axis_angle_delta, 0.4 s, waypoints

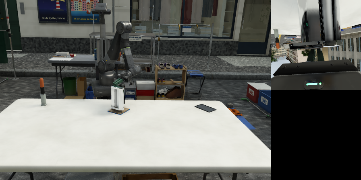R 517 2 982, 44 -83 -34, 88 47 0, 8. Base. Camera 2295 -313 1518, -92 25 -31, 25 97 2

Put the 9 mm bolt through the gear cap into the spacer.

position: -0.2 0.4 1.0; rotation: 0.83 0.55 0.02 0.4; gripper: 4.7
base: 0.0 0.0 0.0
